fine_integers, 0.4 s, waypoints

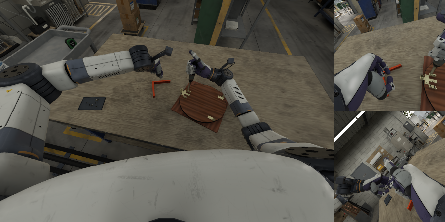R 564 -157 227, -29 95 10, 95 27 16, 0, tips 68 94 79, 22 37 68, 6 32 60, -11 29 58, -27 37 69. L 586 -44 178, 0 -35 -94, -100 0 0, 0, tips 18 -37 106, 18 -57 108, 7 -44 74, -10 -40 66, -22 -39 60. Base. Camera 116 -9 608, 49 -6 -87, -13 -99 0
56447,-15656,22698,-8347,-13455,-11523,0,6791,9378,7949,2152,3716,6791,555,3176,6010,-1137,2915,5755,-2730,3704,6878,58561,-4354,17757,20307,-20264,3637,0,1779,-3690,10635,1839,-5708,10814,654,-4366,7426,-1015,-4048,6614,-2178,-3864,5983,0,0,0

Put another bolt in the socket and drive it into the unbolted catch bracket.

56362,-15612,22529,-8257,-13576,-11497,0,6376,9602,7974,2169,3842,6372,562,3598,5713,-1194,3136,5292,-2750,3809,6611,58562,-4365,17757,20307,-20264,3642,0,1780,-3650,10596,1801,-5718,10811,655,-4396,7427,-1022,-4061,6601,-2151,-3875,5991,10,32,0
